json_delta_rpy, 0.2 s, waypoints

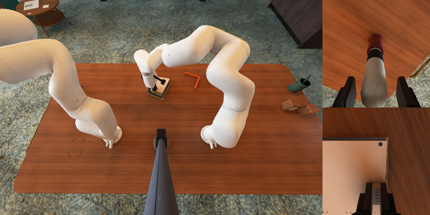R 379 53 91, -10 -22 -97, -92 40 1, 9. L 437 676 228, 0 0 -100, -53 85 0, 52. Camera -100 0 786, 42 0 -91, 0 -100 0

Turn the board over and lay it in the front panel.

{"right": {"position": {"x": 0.2, "y": 0.1, "z": 0.3}, "grip": 0.00}, "left": {"position": {"x": 0.4, "y": -1.4, "z": -25.1}, "rotation": {"roll": 0.2, "pitch": -0.4, "yaw": 0.0}, "grip": 0.57}}
